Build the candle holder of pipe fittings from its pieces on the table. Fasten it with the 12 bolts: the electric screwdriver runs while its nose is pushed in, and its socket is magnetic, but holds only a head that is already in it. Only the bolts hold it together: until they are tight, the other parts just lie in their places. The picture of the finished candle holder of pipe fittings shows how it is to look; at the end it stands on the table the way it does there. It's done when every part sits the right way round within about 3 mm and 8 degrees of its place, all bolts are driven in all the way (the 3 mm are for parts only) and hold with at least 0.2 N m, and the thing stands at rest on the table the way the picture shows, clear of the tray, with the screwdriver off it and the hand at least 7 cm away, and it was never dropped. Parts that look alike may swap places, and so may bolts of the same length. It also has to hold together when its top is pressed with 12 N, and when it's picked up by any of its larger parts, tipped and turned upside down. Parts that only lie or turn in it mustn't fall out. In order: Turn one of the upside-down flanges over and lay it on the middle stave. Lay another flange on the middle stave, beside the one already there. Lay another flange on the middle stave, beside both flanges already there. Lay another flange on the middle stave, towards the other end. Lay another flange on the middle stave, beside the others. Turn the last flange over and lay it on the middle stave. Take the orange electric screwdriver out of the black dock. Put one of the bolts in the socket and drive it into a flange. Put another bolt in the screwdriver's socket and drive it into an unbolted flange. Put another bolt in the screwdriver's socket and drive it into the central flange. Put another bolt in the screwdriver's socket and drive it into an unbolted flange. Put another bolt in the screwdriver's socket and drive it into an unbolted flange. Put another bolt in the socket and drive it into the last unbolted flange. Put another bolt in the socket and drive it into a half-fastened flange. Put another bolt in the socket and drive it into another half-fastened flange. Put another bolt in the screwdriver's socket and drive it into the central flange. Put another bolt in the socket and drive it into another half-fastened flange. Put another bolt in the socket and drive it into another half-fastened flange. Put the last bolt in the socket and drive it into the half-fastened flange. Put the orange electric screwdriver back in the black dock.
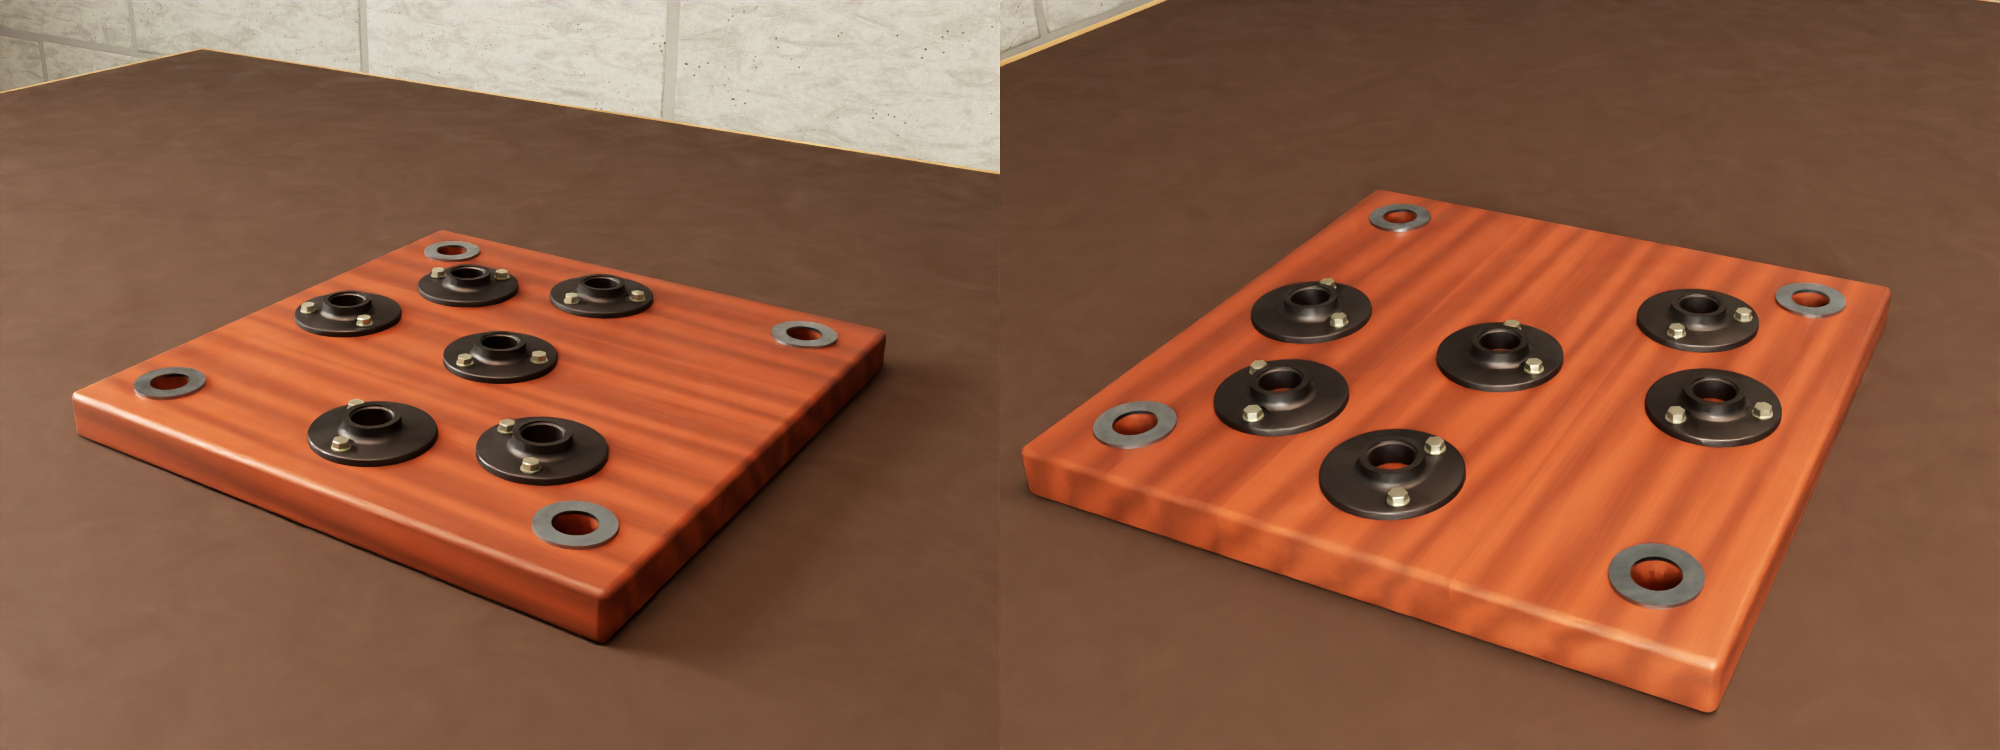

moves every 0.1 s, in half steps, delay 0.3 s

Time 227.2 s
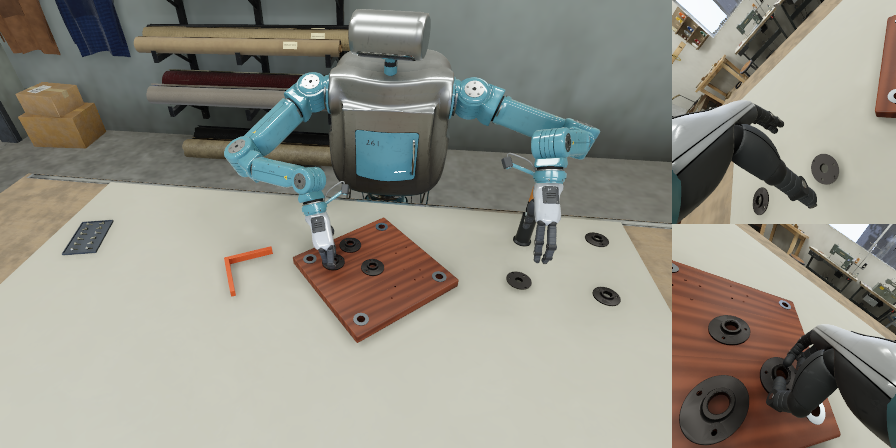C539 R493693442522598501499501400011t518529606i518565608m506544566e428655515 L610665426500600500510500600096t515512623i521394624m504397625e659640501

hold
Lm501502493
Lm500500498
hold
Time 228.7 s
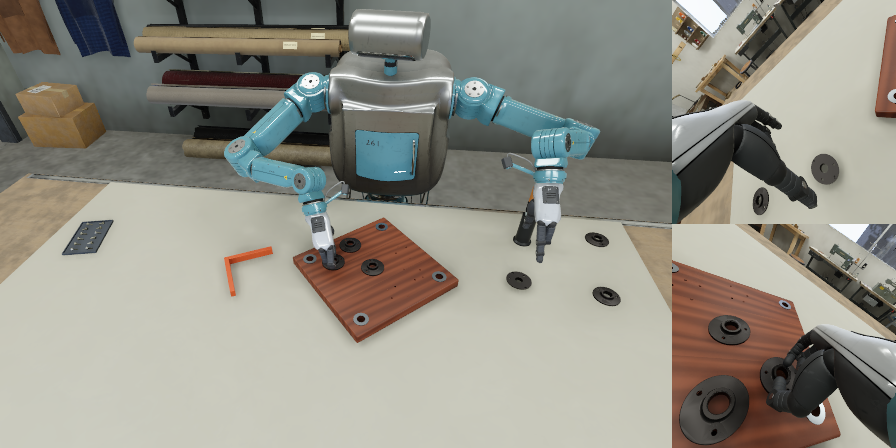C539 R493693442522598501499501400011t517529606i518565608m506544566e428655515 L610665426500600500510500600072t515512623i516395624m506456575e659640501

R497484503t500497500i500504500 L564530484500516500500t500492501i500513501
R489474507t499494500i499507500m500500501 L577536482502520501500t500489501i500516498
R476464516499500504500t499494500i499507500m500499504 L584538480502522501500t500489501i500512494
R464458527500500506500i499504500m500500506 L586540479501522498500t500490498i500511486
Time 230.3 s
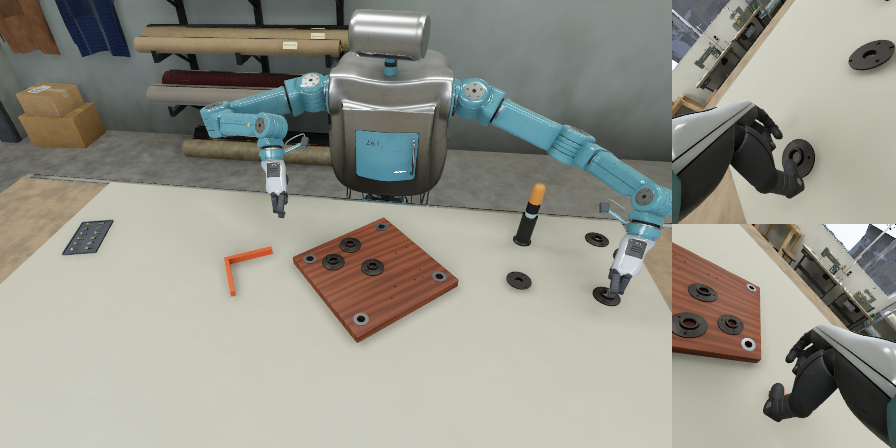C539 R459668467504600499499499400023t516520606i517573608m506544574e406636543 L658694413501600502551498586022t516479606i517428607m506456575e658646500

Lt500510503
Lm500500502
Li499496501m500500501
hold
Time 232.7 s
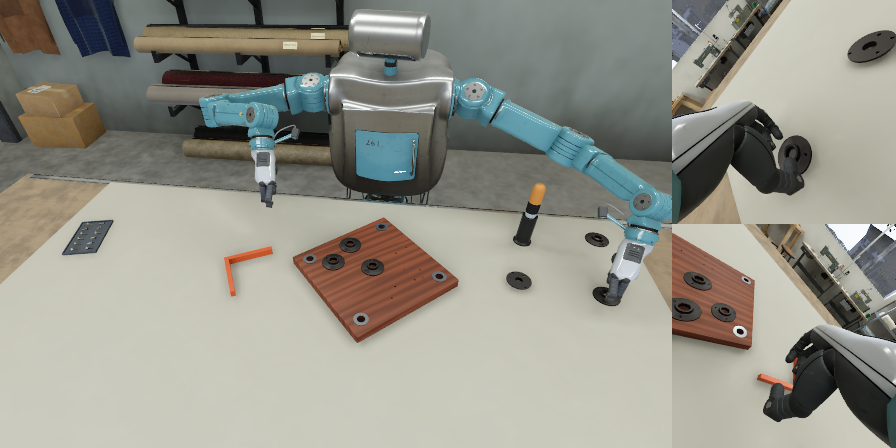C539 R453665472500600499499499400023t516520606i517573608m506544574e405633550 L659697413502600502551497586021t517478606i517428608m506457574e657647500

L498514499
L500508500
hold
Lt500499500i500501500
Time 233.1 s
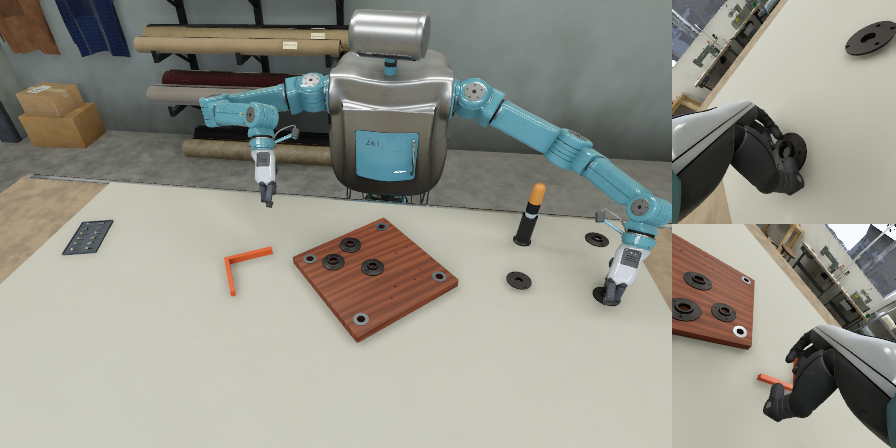C539 R453665472500600499499499400023t516520606i517573608m506544574e405633550 L658700413502600502551497586021t517478606i517428608m506457574e657648500

Lt501493500i501507500
Lt501492500i501506500
Lt500498499i500502499m500500499
Lt499498499i500501499m500500497
L500502500
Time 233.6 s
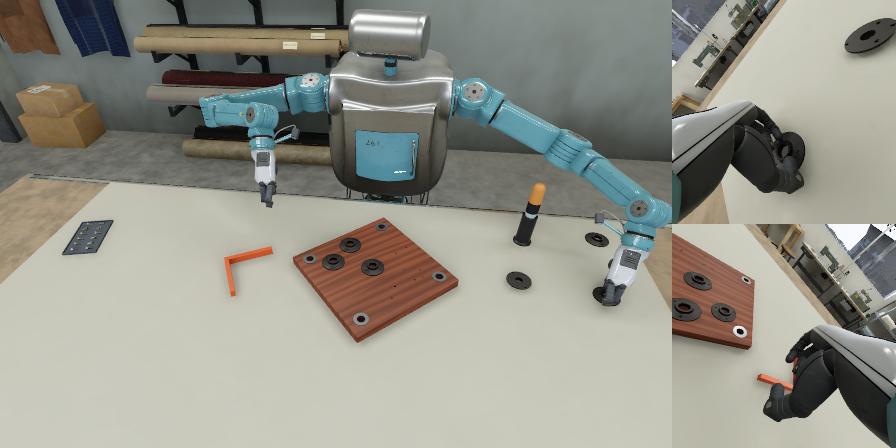C539 R453665472500600499499499400023t516520606i517573608m506544574e405633550 L658701413502600502551497586016t517475606i517432608m506457574e657649500

Lt500497499i500503499m500500497
Lt501496499i501504499m500500497
Lt501495499i501505499m500500497
Lm500500497
Lm500500497
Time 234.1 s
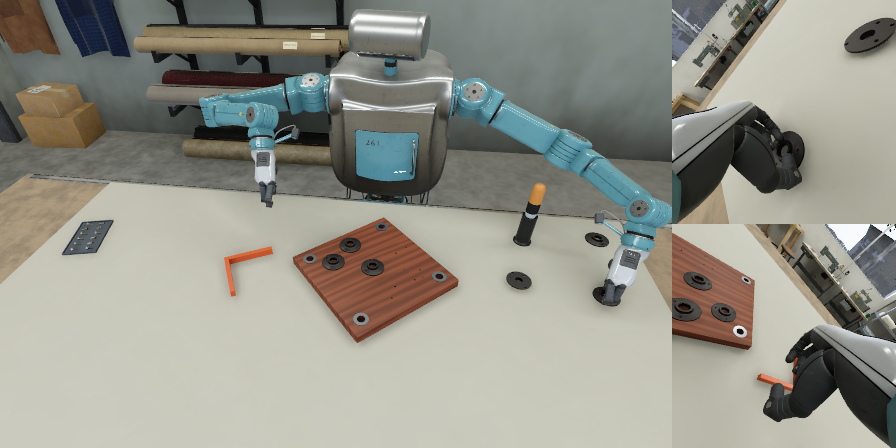C539 R453665472500600499499499400023t516520606i517573608m506544574e405633550 L658701413502600502551497586013t517472606i517433607m506457571e657649500

Lm500500497
Lm500500497
Lm500500497
Lm500499498
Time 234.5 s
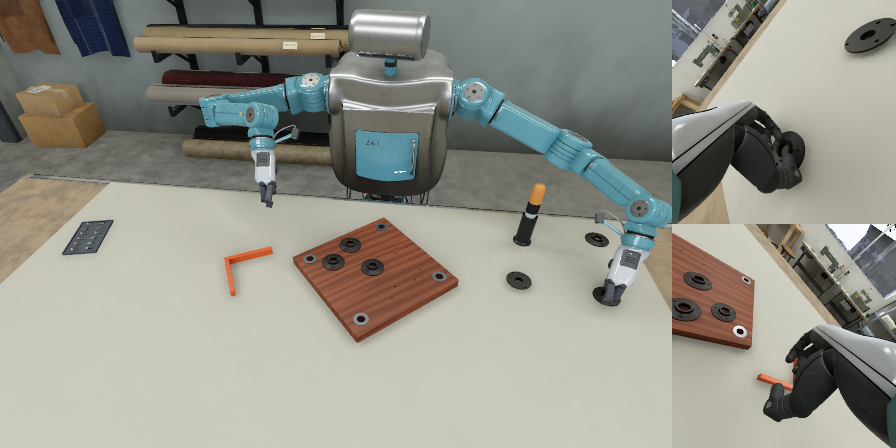C539 R453665472500600499499499400023t516520606i517573608m506544574e405633550 L658701413502600502551497586012t517472606i518433607m506456567e657649500

Lm500499498
hold
Lm500499499
hold
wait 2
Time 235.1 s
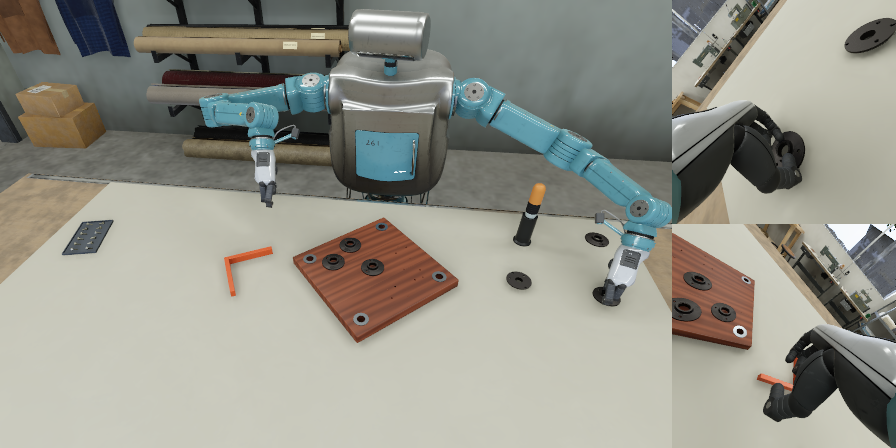C539 R453665472500600499499499400023t516520606i517573608m506544574e405633550 L658701413502600502551497586013t517472606i518433607m506455563e657649500

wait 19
L500500500
L500496500
L500488500
L500476500t501494498i501506498
L500464500
L500454500t500494498
L500450500
L500448500
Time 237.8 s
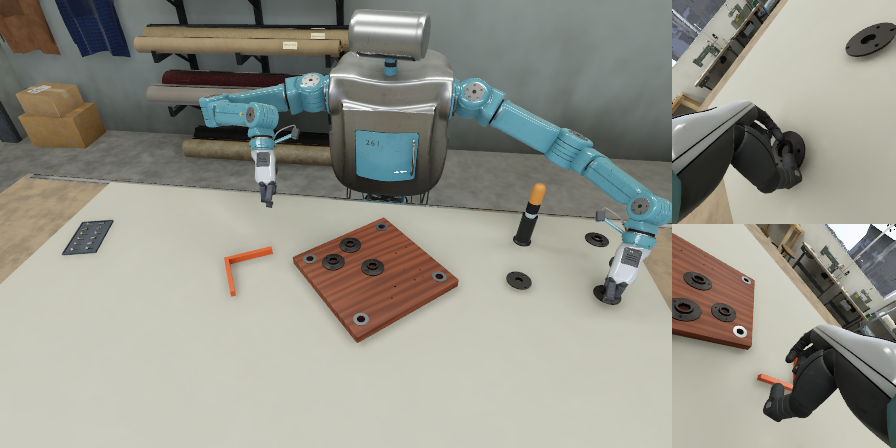C539 R453665472500600499499499400023t516520606i517573608m506544574e405633550 L658699413502600502550497586013t518472607i518434608m506455563e657648500

L500450500e503476497
L500450500
L500450500
L499450497
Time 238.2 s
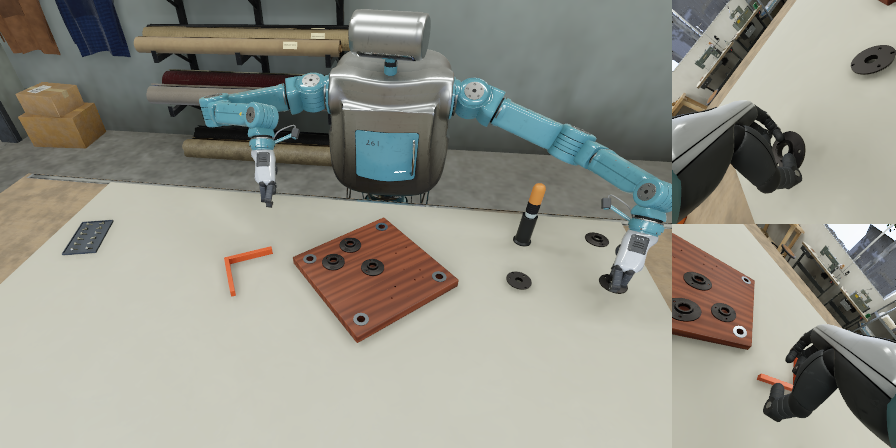C539 R453665472500600499499499400023t516520606i517573608m506544574e405633550 L658688413502600502551497586013t517472607i518434608m506455563e658644500

L498448499
L497448501
L492446504502498501500
L484446505502492501500
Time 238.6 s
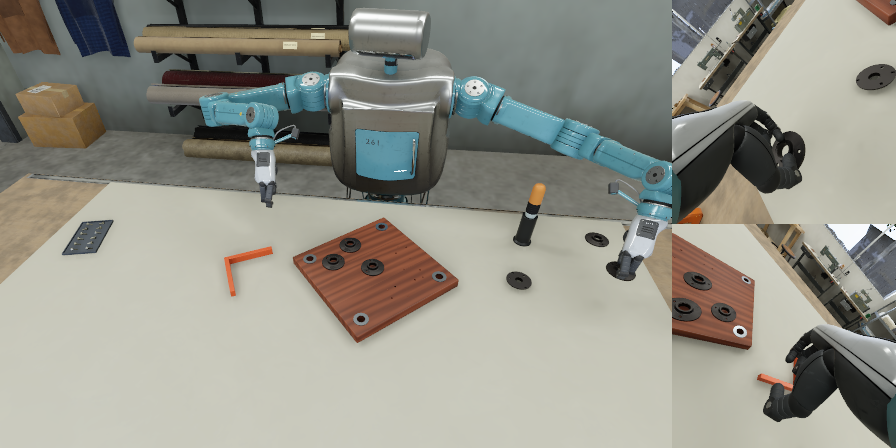C539 R453665472500600499499499400023t516520606i517573608m506544574e405632550 L658678413502600502551497586013t517472607i518434608m506455563e659640499

L475444507500488500500
L465440510500484500500
L454446513500480500500
L447454515500478500500
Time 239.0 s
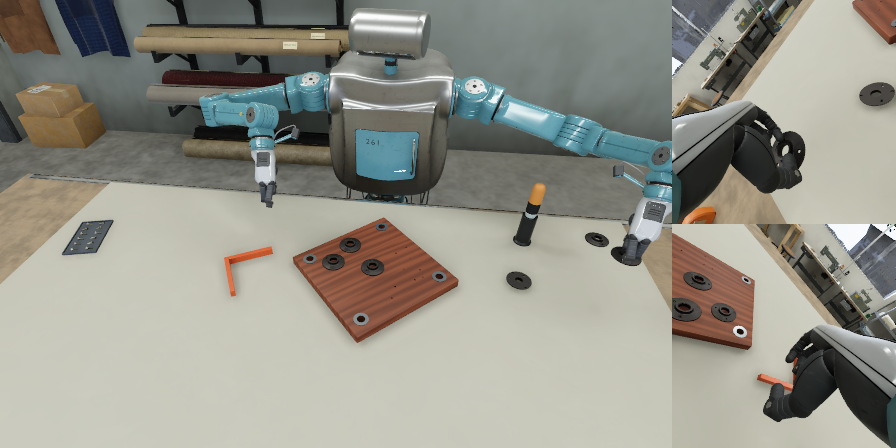C539 R453665472500600499499499400023t516520606i517573608m506544574e405632550 L656666414501600503548497587013t517472607i518434608m506455563e659636499

L440468517499478502500
L433482521499480502500
L428492522500480500500
L426498521500478500500
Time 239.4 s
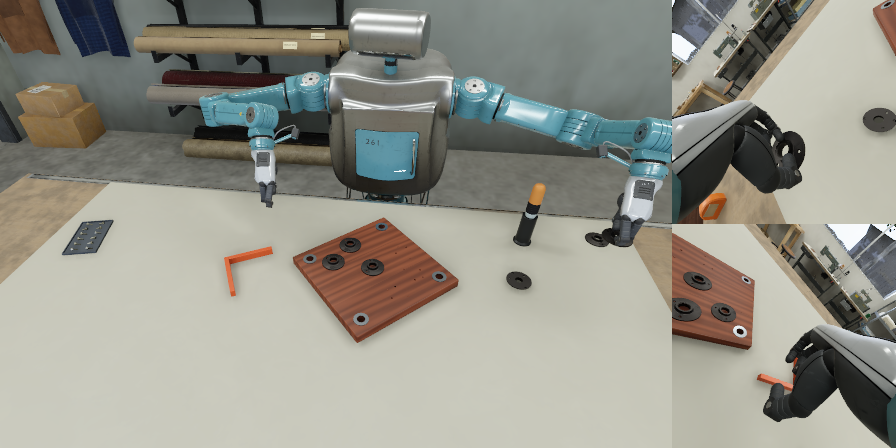C539 R453665472500600499499499400023t516520606i517573608m506544574e405632550 L647655416502600503536497593013t517472607i518434608m506455563e661634501

L424500520501478503500e499498496
L424500520501478503500
L426500521500478500500
L424500520500480500500
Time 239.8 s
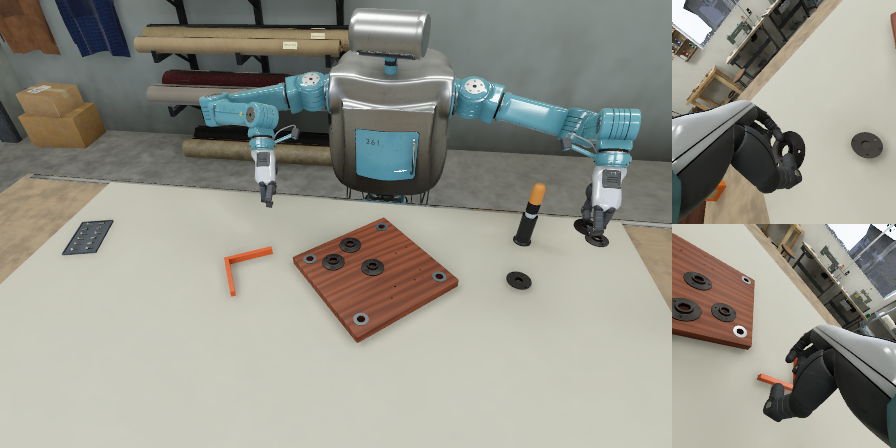C539 R453665472500600499499499400023t516520606i517573608m506544574e405632550 L632652421501600502520497598013t517472607i518434608m506455563e662634503

L426500521500480500500
L424500522502478501500
L424500522501478503500
L424498520500478500500
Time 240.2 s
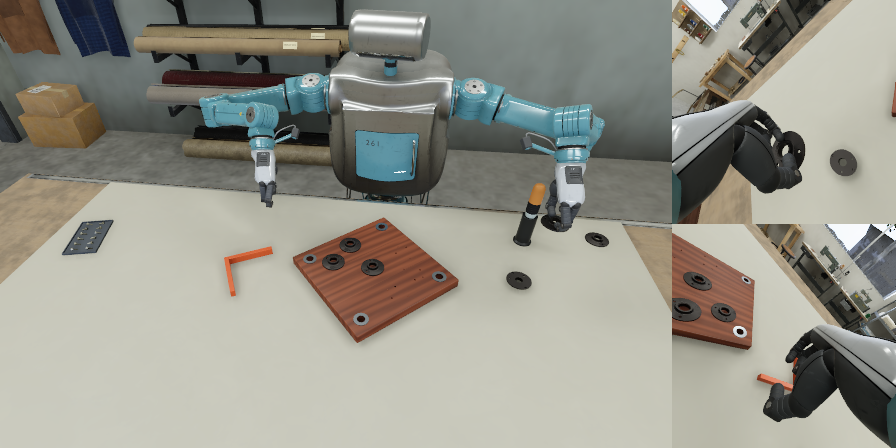C539 R453665472500600499499499400023t516520606i517573608m506544574e405633550 L616652426501600503504497600013t517472607i518434608m506455563e660635499

L424500520500478500500e454498452
L424500522500480500500e455482455
L426498523500480500500e453472456
L426500521502478501500e447468454
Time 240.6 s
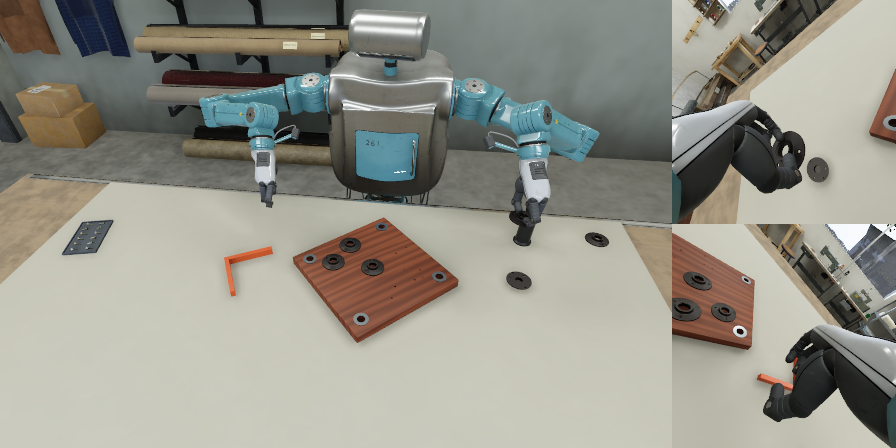C539 R453665472500600499499499400023t516520606i517573608m506544574e405633550 L600652431500600503488497599013t517472607i518434608m506455563e651637490

L426498521502478501500e443466455
L426500523500480500500e443454461
L426498523500480500500e441438467
L426498521502478501500e438432470
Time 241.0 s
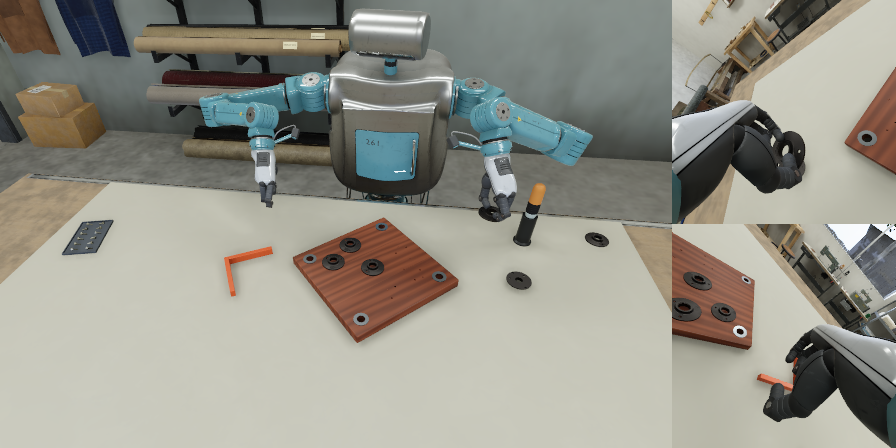C539 R453665472500600499499499400023t516520606i517573608m506544574e405633550 L584652436499600503472497596013t517472607i518434608m506455563e641632480

L426500521502478501500e431438474
L428502522500478500500e427446479
L430504522499478502500e424456483
L430514522499478502500e423468486
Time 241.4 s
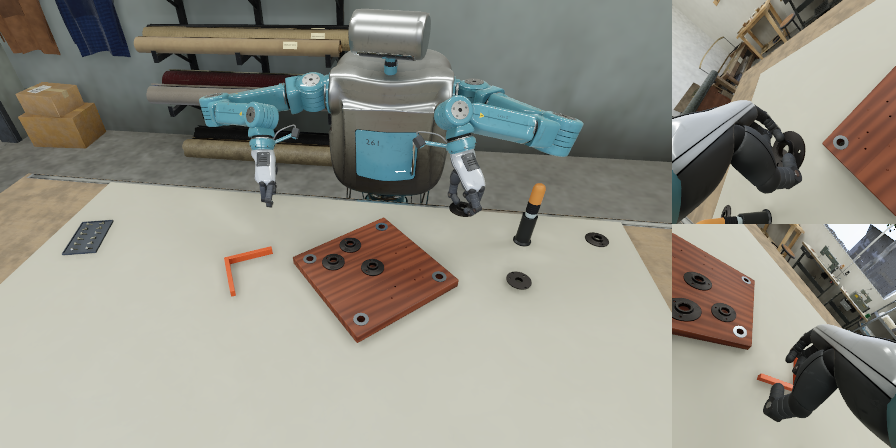C539 R453665472500600499499499400023t516520606i517573608m506544574e405633550 L568652441499600503457497590013t517472607i518434608m506455563e628620473

L433526519500480500500t501494497e423476491
L442536518500480500500e428478494
L453548515500482500500e440482498
L462552509500484500500e448482500
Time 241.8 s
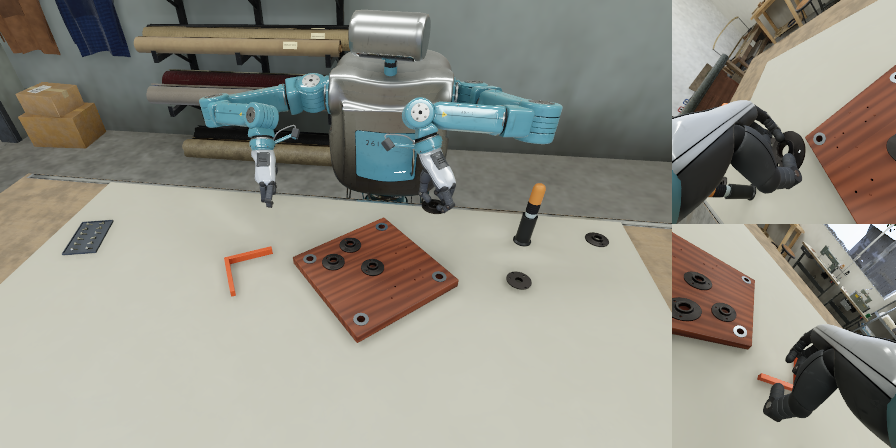C539 R453665472500600499499499400023t516520606i517573608m506544574e405633550 L553654446499600503443497582013t517472607i518434608m506455563e611611469

Re499494504 L472550508499490502500e459486504
L484550505501494503500e474494502
L493548502
L500552500500500500500e489520495
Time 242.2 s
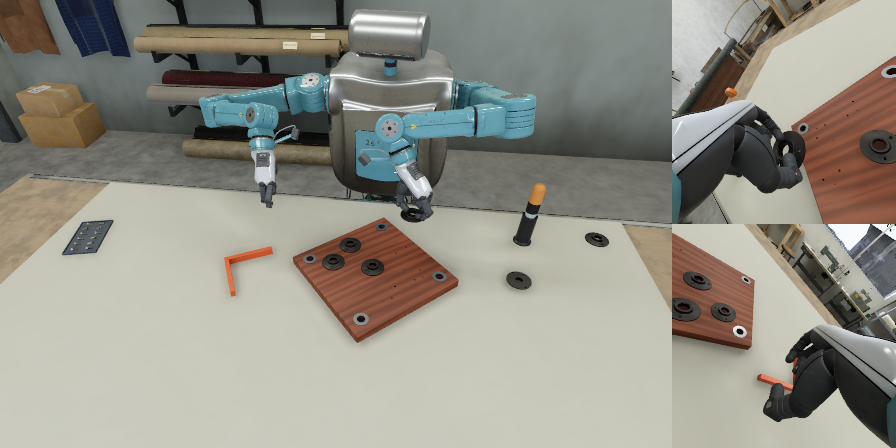C539 R453665472500600499499499400023t516520606i517573608m506544574e405633550 L542664449499600502432497573013t518472607i518434608m506455563e597606468

L501550498t500494498
L499550502
L499550502
L500548500
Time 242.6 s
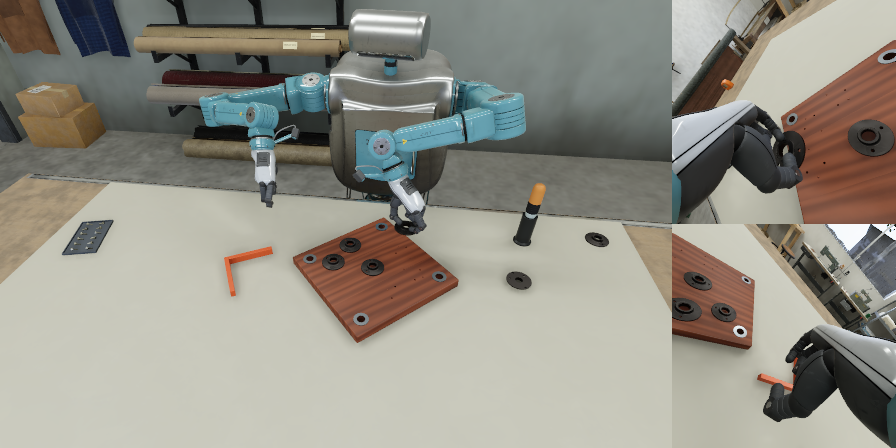C539 R453665472500600499499499400023t516520606i517573608m506544574e405633550 L540675450498600503430497571013t518472607i518434608m506455563e593608468

R500500500 L500542500
L500536500
L500526500
L500514500
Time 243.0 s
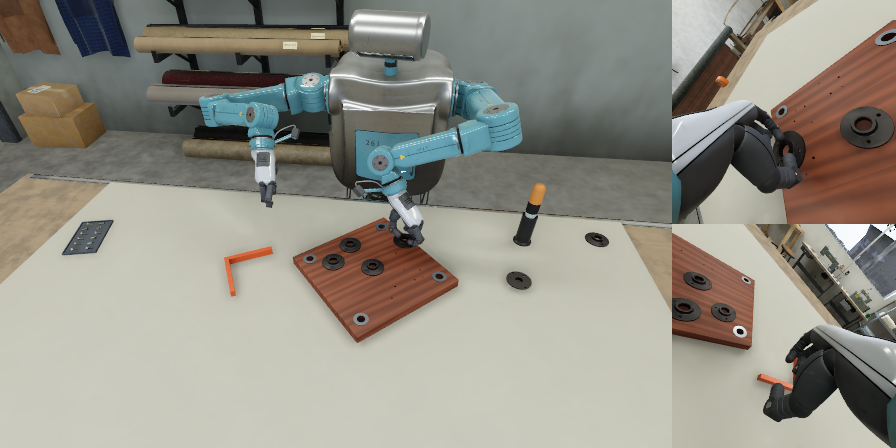C539 R453665472500600499499499400023t516520606i517573608m506544574e405633550 L540686450498600503430497572013t518472607i518434608m506455563e592614467

L500506500e496496501
hold
hold
hold
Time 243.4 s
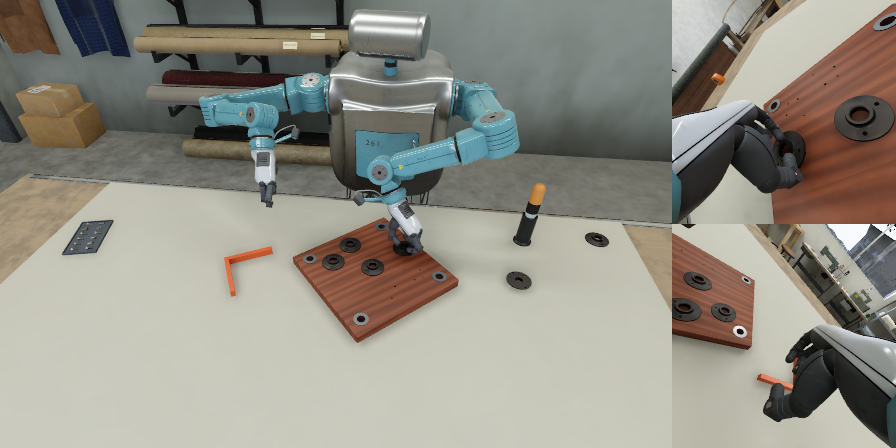C539 R453665472500600499499499400023t516520606i517573608m506544574e405633550 L540692450498600503430497572013t518472607i518434608m506455563e591618467

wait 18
Lt499494498
hold
hold
hold
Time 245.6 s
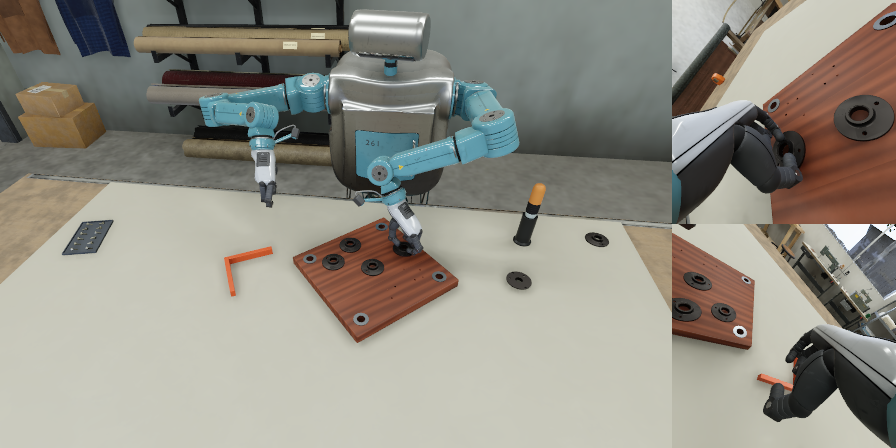C539 R453665472500600499499499400023t516520606i517573608m506544574e405633550 L540692450498600503430497572013t518472607i518434608m506455563e590617467

hold
hold
hold
hold
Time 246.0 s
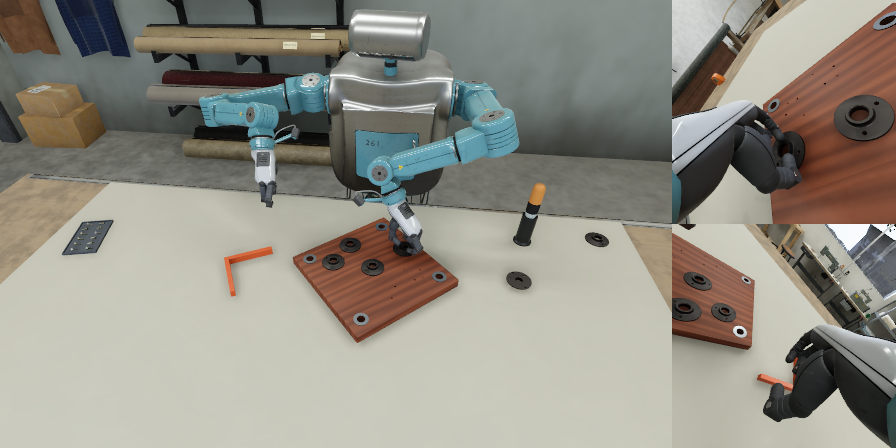C539 R453665472500600499499499400023t516520606i517573608m506544574e405633550 L540692450498600503430497572013t517472607i518434608m506455563e590617467

Lt501494498
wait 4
Lt501494497
hold
hold
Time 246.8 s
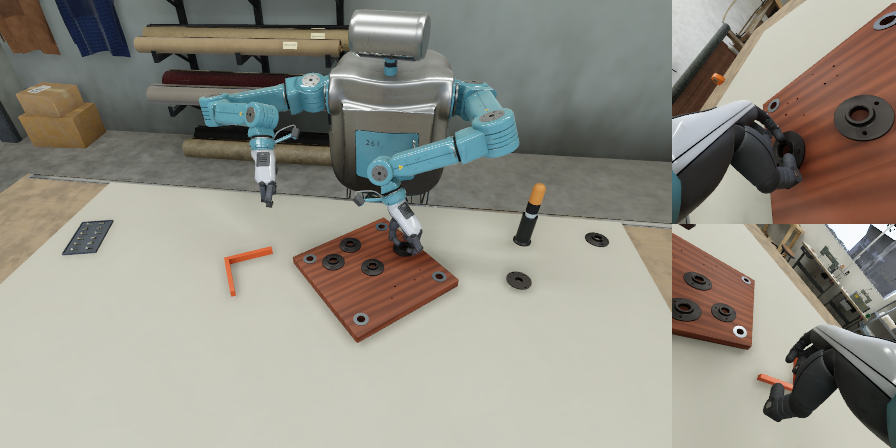C539 R453665472500600499499499400023t516520606i517573608m506544574e405633550 L540692450498600503430497572013t517472607i518434608m506455563e590617467

hold
hold
hold
hold
